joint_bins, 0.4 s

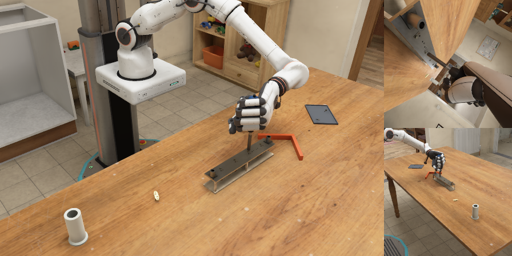R joints -15 53 71 149 -116 -106, 655 -99 169, -61 -77 -18, 79 -59 -17, 0, tips 49 92 145, 29 59 90, 8 55 92, -14 51 85, -31 49 81. Torso joints 448. Base. Camera 1228 -779 717, -60 58 -55, 69 73 1

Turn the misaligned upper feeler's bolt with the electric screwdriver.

127 129 129 127 126 131 0 128 128 128 128 128 128 128 128 128 128 128 128 128 128 128 128 128 128 128
